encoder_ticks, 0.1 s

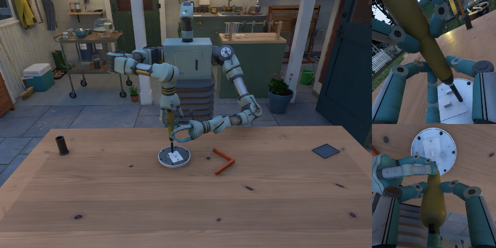R joints 102 22 -97 90 -111 107 -43, 517 -83 952, -4 1 -100, -25 -97 0, 22, tips 0 -20 145, 16 9 144, -16 9 146. L joints 38 26 -55 99 -82 22 -153, 528 -77 894, 35 -94 0, -94 -35 0, 18, tips 0 30 146, 8 -7 143, -7 -8 143. Torso joints 301. Base. Camera 1532 -4 1545, -86 -1 -51, 0 100 -1
3212,2301,939,3068,789,3262,1560,22,0,-20,145,16,9,144,-16,9,146,2476,2344,1426,3173,1116,2297,311,18,0,30,146,8,-7,143,-7,-8,143,301,0,0,2048

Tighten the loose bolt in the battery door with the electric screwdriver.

3211,2301,937,3065,787,3261,1558,7,2,9,127,-15,-14,118,13,-8,125,2478,2347,1423,3178,1113,2296,319,3,0,-7,124,0,17,130,0,17,131,301,0,0,2048
